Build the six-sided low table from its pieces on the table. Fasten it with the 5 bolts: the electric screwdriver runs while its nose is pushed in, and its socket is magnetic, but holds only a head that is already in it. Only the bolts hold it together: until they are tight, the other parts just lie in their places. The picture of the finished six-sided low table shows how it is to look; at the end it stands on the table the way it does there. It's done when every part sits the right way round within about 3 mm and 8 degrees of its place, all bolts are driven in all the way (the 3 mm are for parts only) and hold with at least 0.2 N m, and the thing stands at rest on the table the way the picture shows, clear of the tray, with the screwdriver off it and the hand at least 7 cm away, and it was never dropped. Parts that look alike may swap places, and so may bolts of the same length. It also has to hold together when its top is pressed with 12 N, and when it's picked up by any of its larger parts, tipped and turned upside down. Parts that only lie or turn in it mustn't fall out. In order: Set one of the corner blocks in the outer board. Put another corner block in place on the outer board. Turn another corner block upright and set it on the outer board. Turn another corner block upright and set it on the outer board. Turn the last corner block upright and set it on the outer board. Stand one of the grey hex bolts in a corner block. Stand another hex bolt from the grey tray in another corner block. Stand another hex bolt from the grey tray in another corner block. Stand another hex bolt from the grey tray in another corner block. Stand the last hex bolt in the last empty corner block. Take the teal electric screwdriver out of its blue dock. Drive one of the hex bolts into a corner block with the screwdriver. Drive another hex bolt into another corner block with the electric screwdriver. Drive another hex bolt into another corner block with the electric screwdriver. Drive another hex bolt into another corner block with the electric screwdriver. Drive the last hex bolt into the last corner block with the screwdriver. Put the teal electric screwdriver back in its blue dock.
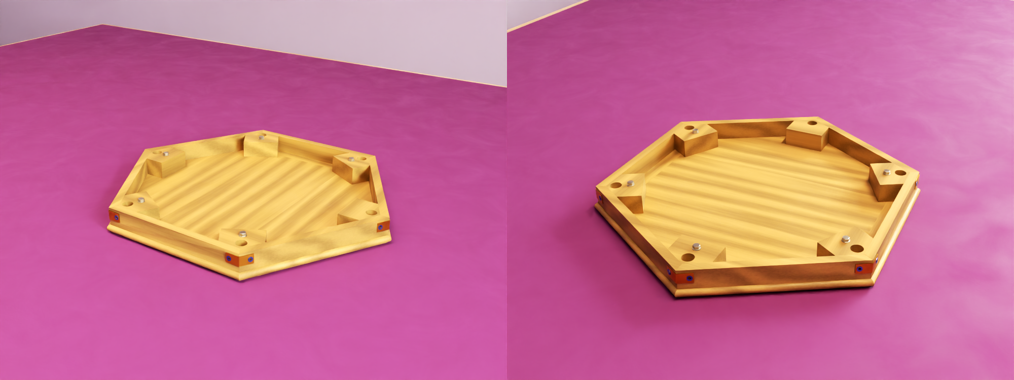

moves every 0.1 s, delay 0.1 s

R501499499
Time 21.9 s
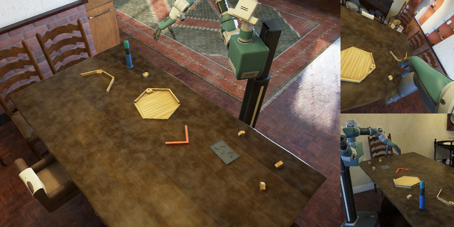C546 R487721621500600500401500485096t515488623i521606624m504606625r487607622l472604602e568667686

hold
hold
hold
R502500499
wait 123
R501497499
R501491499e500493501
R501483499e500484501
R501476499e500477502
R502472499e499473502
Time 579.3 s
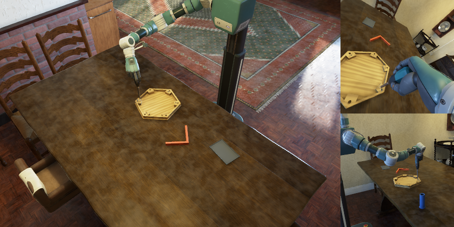C546 R444759571507600496522495403025t515526624i523564625m506567625r490543556l478542551e478717663

R501500499
R501500499
R502500499
R501500499
R501501500
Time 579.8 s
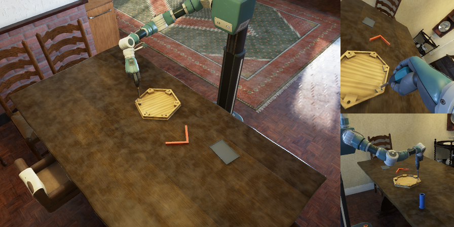C546 R443760570507600496522495403025t515526624i523564625m506567625r490543556l478542551e478717662

R501501500
R502501500
R502501500
R502502501
R501502501
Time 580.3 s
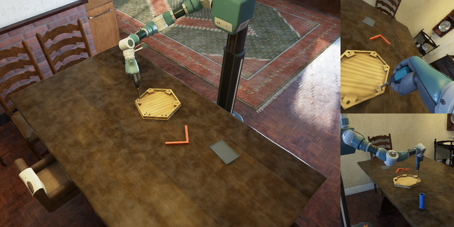C546 R443762570507600496522495403025t515526624i523564625m506567625r490543556l478542551e478718662

R500502501
R500501500
R501501500
R501501500
hold
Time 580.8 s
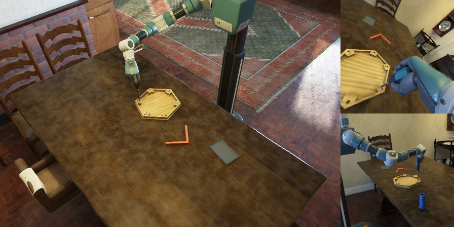C546 R443764570507600496522495403025t515526624i523564625m506567625r490543556l478542551e479718662

hold
hold
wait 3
R502501500
R502504500
R501507500
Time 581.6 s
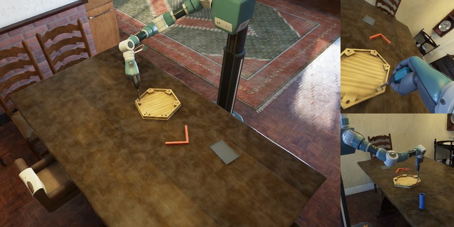C546 R443765570507600496522495403025t515526624i523564625m506567625r490543556l478542551e479719662

R501507500
R502508501m499483492
R502506501
hold
hold
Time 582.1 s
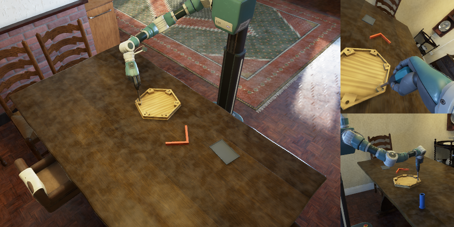C546 R442766570507600495522494403025t516526624i523564625m505567624r490543556l478542551e479719661

R502505501t501529490
hold
R502505501
R502506501
Rt500529490
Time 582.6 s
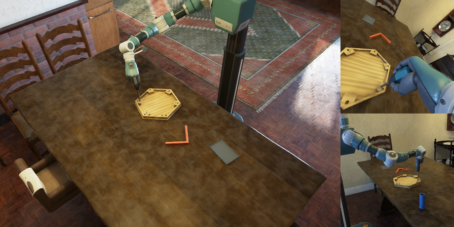C546 R442767570507600495522494403025t516526624i523564625m505567624r490543556l478542551e479719661

R502505501
hold
R502505501
hold
hold
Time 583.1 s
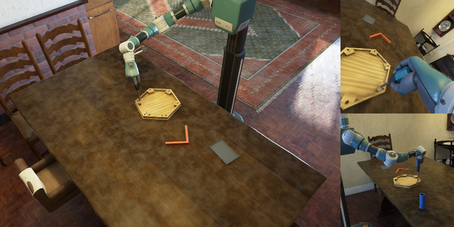C546 R442767570507600496522494403025t516526624i523564625m505567624r490543556l478542551e479719661

R502506501
hold
hold
hold
hold
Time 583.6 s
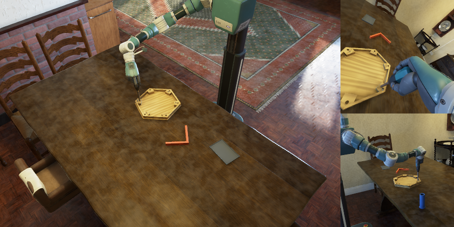C546 R442767570507600496522494403025t516526624i523564625m505567624r490543556l478542551e479719661

Rm500483493
Rt499529490
hold
R502506501
hold
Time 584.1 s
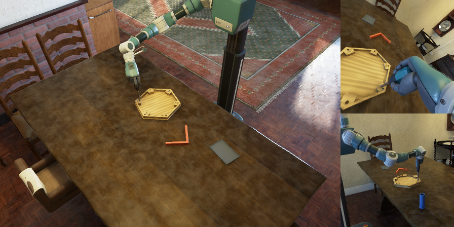C546 R442767570507600496522494403025t515526624i523564625m505567625r490543556l478542551e479719661

hold
hold
hold
hold
hold
